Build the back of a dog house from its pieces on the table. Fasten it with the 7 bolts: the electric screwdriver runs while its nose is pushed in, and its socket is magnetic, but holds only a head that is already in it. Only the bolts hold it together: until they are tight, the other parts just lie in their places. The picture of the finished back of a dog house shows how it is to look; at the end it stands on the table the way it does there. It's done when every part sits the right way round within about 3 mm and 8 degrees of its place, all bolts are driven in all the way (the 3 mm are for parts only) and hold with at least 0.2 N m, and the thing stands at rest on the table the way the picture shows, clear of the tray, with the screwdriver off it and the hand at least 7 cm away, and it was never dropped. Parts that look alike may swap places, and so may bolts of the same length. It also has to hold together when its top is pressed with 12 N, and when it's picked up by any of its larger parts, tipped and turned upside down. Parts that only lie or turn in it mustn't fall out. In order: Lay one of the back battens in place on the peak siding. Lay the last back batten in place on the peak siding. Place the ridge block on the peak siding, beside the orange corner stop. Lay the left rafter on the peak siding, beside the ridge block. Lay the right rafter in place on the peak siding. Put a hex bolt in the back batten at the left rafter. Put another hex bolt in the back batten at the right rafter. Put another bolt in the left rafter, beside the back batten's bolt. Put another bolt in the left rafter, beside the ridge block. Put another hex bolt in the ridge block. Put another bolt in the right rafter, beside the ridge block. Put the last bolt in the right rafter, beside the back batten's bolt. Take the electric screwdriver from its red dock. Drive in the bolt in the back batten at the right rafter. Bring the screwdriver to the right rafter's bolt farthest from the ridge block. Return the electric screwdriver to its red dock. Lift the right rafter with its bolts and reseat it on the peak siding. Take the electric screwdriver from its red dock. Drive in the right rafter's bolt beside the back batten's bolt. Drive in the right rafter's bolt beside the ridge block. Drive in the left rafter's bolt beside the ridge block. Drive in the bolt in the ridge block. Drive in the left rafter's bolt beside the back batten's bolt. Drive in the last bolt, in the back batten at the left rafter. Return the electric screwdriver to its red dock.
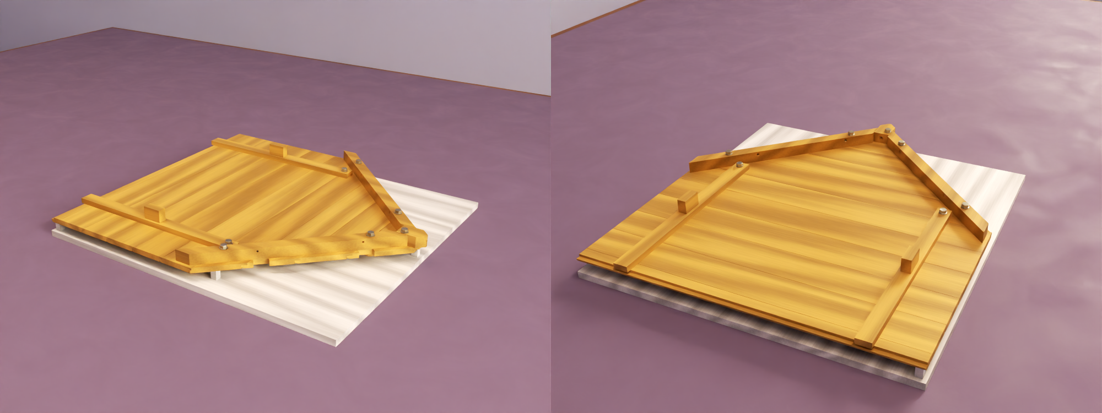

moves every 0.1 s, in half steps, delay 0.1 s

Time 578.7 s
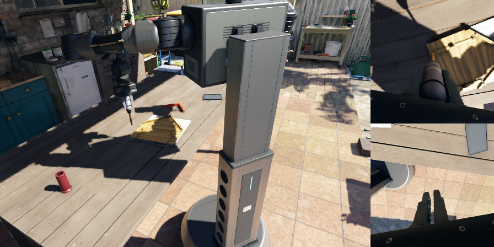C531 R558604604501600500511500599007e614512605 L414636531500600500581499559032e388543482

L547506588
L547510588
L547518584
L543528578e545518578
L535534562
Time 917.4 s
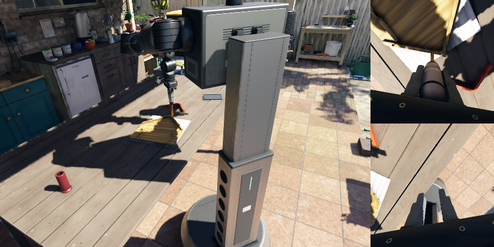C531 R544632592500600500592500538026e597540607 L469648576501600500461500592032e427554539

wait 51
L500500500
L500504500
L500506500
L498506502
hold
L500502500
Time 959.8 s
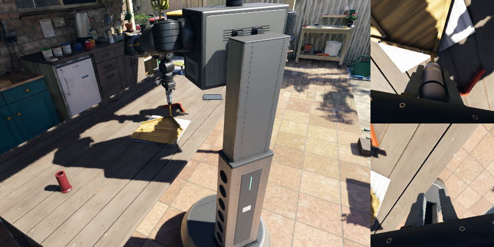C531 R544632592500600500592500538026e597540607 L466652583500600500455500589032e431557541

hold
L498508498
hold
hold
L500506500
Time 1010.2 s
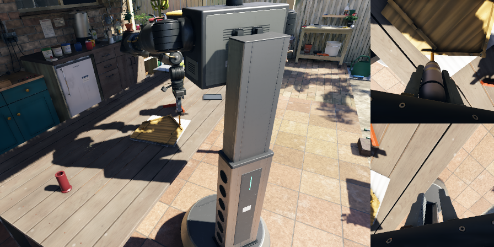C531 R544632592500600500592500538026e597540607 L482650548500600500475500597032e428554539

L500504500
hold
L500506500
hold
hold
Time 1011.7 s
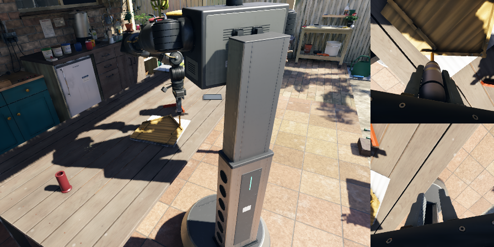C531 R544632592500600500592500538026e597540607 L482651548500600500475500597032e428555539

hold
hold
hold
hold
hold
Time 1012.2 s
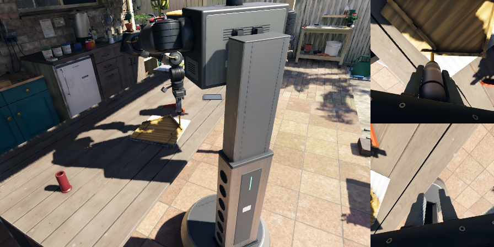C531 R544632592500600500592500538026e597540607 L482651548501600500475500597032e428555539

hold
hold
hold
hold
hold
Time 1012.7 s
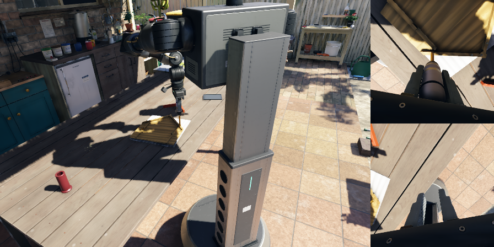C531 R544632592500600500592500538026e597540607 L482651548501600500475500597032e428555539

hold
hold
hold
hold
hold
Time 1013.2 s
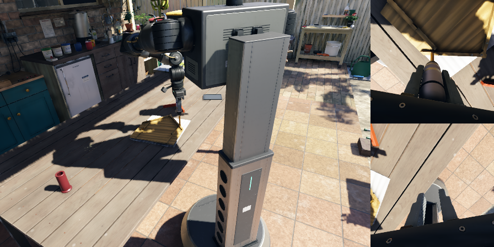C531 R544632592500600500592500538026e597540607 L482651548501600500475500597032e428555539

hold
hold
hold
hold
hold
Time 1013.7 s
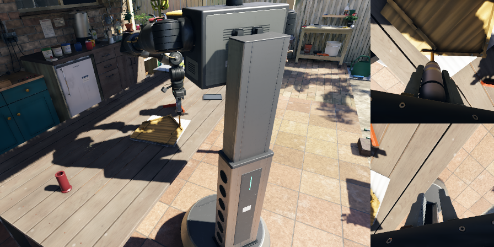C531 R544632592500600500592500538026e597540607 L482651548501600500475500597032e428555539

hold
hold
hold
hold
hold
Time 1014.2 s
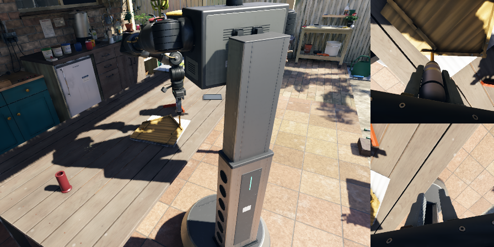C531 R544632592500600500592500538026e597540607 L482651548501600500475500597032e428555539

hold
hold
hold
hold
hold
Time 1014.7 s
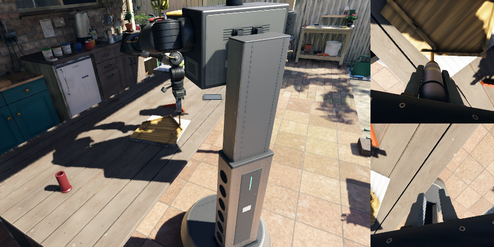C531 R544632592500600500592500538026e597540607 L482651548501600500475500597032e428555539

hold
hold
hold
L500504502
hold
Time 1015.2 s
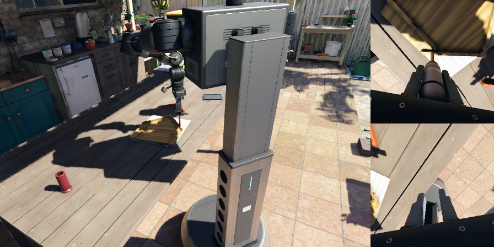C531 R544632592500600500592500538026e597540607 L482651548501600500475500597032e428555539

hold
hold
hold
L500504500
hold
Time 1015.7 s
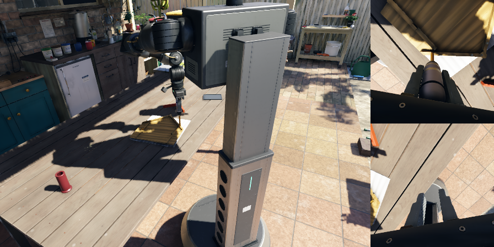C531 R544632592500600500592500538026e597540607 L482651548501600500475501597032e428555539

hold
L500506500
hold
hold
hold
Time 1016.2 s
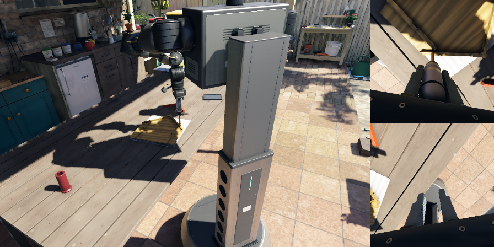C531 R544632592500600500592500538026e597540607 L482651548500600500475500597032e428555539

L502506502
hold
L500504500
L500504500
L500506500
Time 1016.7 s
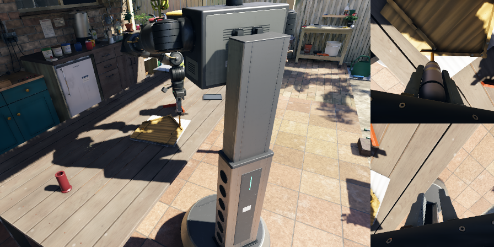C531 R544632592500600500592500538026e597540607 L482651548500600500475500597032e428555540

hold
hold
hold
hold
hold
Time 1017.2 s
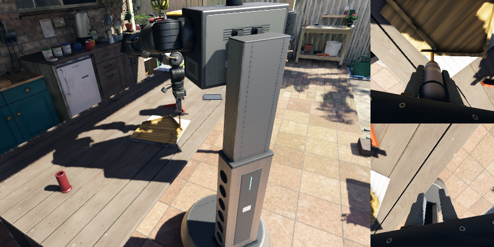C531 R544632592500600500592500538026e597540607 L482651548500600500475500597032e428555539

hold
hold
hold
hold
hold
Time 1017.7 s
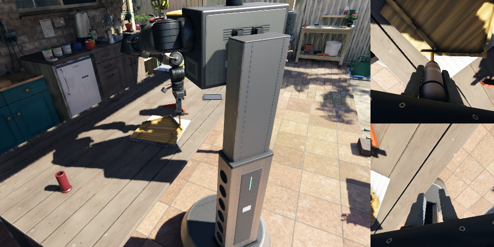C531 R544632592500600500592500538026e597540607 L482652548500600500475500597032e428555539

hold
hold
hold
hold
hold
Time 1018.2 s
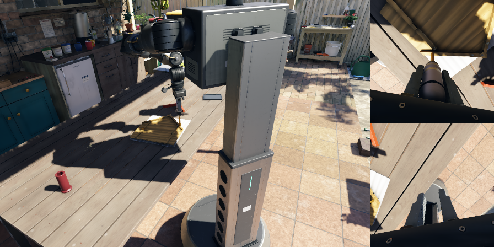C531 R544632592500600500592500538026e597540607 L482652548500600500475500597032e428555539

L502504498
L502506498
hold
L500506500
hold
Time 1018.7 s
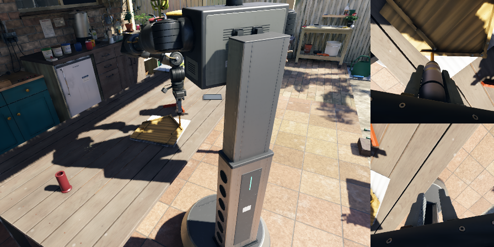C531 R544632592500600500592500538026e597540607 L482652548500600500475500597032e429556539

hold
hold
hold
L500506500
hold
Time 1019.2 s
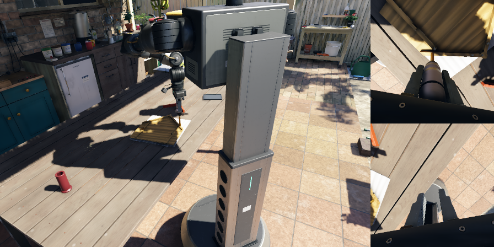C531 R544632592500600500592500538026e597540607 L482652548500600500475500597032e428556539

hold
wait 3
L500506500
hold
hold
hold
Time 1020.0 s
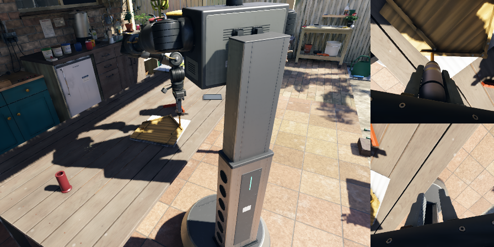C531 R544632592500600500592500538026e597540607 L482652548500600500475500597032e428556539

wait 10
L500502498
L500496496
L494496496500500496500
L488500498498500490500
L482500498500500484500e450496464
L478500498500500478500
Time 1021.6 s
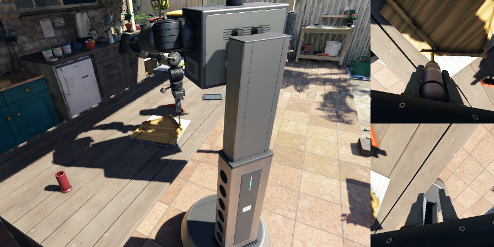C531 R544632592500600500592500538026e597540607 L481651548504600500475501597032e425556537

L476502498500500476500
L474504498500500474500
L472504498500500474500
L472504498500500474500
L472504498502500474500
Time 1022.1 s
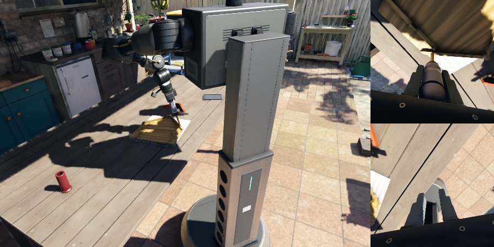C531 R544632592500600500592500538026e597540607 L475652548527596501476506597032e408557520

L472504498502500476500
L478502500502500482500
L486500502500500488500
L494498500500500492500
L496494502
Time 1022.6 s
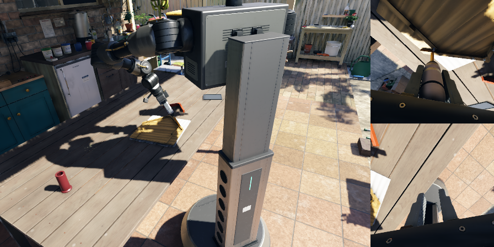C531 R543631592500600500592500538026e597540607 L469653548545589502477510597032e401559508

hold
L500496500
hold
hold
hold
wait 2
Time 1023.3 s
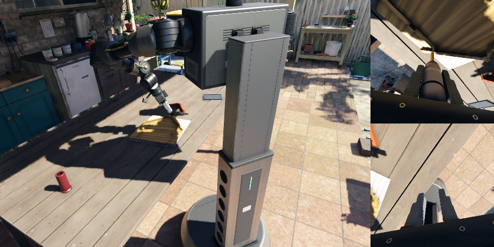C531 R544632592500600500592500538026e597540607 L468653548546589502477510597032e400559507

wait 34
L500496500
L502482500
L504468500498500506500
L518468502498498524500
L534478502496498542500e549468588
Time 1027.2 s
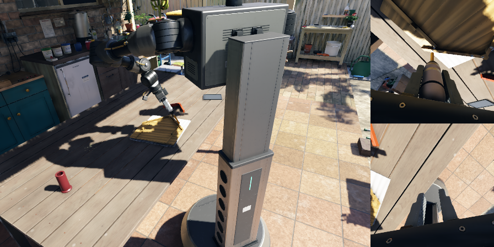C531 R543632592500600500592500538026e597540607 L469649548543590501477510597032e400557508

L544486502496498550500
L544488502498498552500
L534496502500498542500
L518500502500500528500
L508502498498500514500
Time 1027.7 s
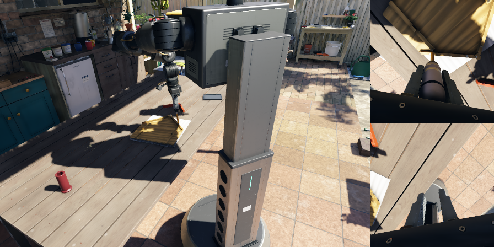C531 R544632593500600500592500538026e597540607 L478646549505600500472501596032e419551533

L500500498
hold
hold
hold
hold
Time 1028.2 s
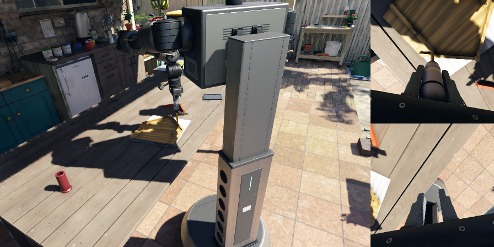C531 R543632592500600500592500538026e597540607 L478647548501600499472501596032e425551538

hold
hold
hold
hold
hold
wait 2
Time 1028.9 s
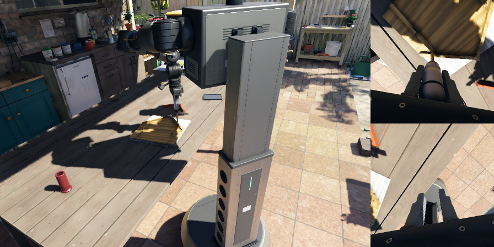C531 R544632592500600500592500538026e597540607 L479647549501600499472501596032e425551538

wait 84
L500502498
L498508498
L498510498
L500508498
L500504498
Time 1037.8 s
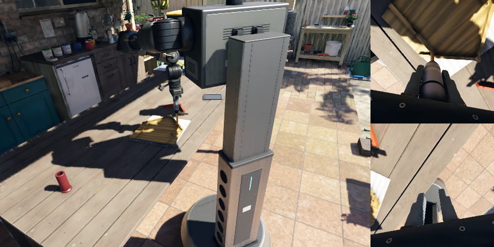C531 R544632592500600500592500538026e597540607 L478648548501600499472501596032e424552537

L500502500
L500502500
hold
hold
hold
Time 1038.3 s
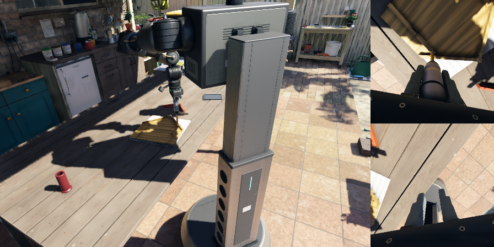C531 R544632592500600500592500538026e597540607 L478650548501600499472501596032e424553537

hold
hold
hold
hold
hold
hold
hold
hold
hold
hold
hold
hold
hold
hold
hold
hold
hold
hold
hold
hold
hold
hold
hold
hold
hold
hold
hold
hold
hold
hold
hold
hold
hold
hold
hold
hold
hold
hold
hold
hold
hold
hold
hold
hold
hold
hold
hold
hold
hold
hold
hold
hold
hold
hold
hold
hold
L502498498
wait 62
L500502498
L500504498
L500504498
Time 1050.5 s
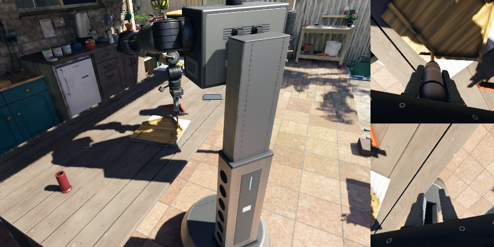C531 R544632592500600500592500538026e597540607 L479650548501600499472501596032e425554537

L500502498
L498502496
L498504498
L496504498e500498502
L496504498500500500500
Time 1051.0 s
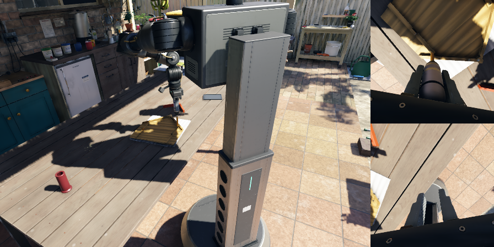C531 R544632592500600500592500538026e597540607 L478650548501600500472500596032e424554537

hold
hold
hold
hold
hold
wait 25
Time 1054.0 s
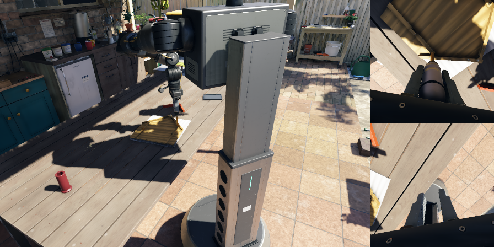C531 R544632592500600500592500538026e597540607 L478651548501600500473500596032e424554537

hold
hold
hold
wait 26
L498502498
hold
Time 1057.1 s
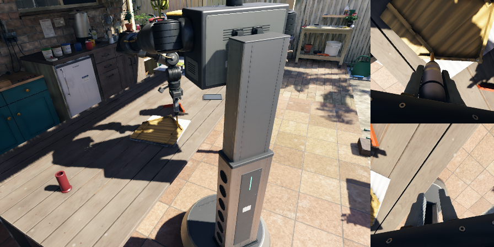C531 R544632592500600500592500538026e597540607 L478651548501600500472500596032e424554537

hold
hold
hold
hold
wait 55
L498502496
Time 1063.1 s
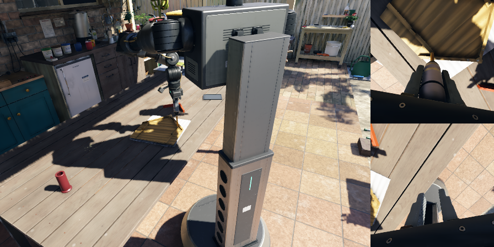C531 R544632592500600500592500538026e597540607 L478651548501600500472500596032e424554537

hold
hold
hold
hold
hold
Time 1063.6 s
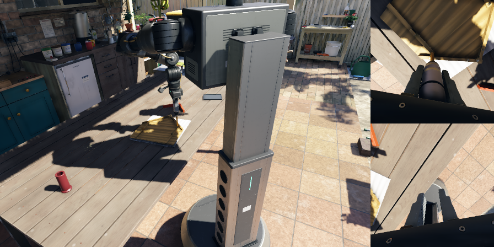C531 R544632592500600500592500538026e597540607 L478651547501600501472500596032e424554537

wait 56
L498502498
hold
hold
L498500498
hold
